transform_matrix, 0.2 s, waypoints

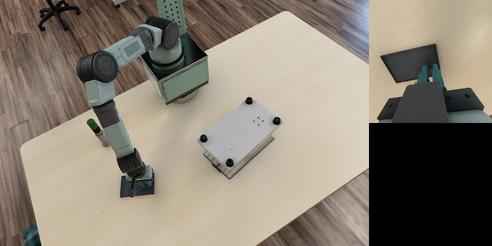R 389 -379 37, 0 2 -100, 47 88 1, 14. Camera 894 -322 1084, -53 18 -83, 49 86 -13
matrix: -0.884 0.468 -0.004 0.389 0.468 0.884 0.019 -0.379 0.012 0.015 -1.000 0.037; gripper: 0.014

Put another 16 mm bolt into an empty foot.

matrix: -0.916 0.401 0.003 0.388 0.401 0.916 0.004 -0.378 -0.001 0.005 -1.000 0.031
